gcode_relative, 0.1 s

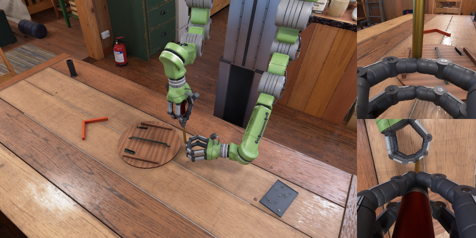R 488 -21 1045, -2 13 -99, 100 -8 -3, 0, tips 19 -6 146, 18 6 145, -18 9 146, -18 -11 146. L 488 -1 879, 34 -93 -12, -94 -33 -4, 0, tips 18 5 130, 18 -5 130, -18 -6 130, -18 6 130. Base. Camera 1107 384 1710, -61 -42 -68, -56 83 0

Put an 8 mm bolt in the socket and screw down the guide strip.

T1 G91 G1 X0.0 Y0.0 Z0.0 A-0.1 B1.7 C-10.4 S0.0
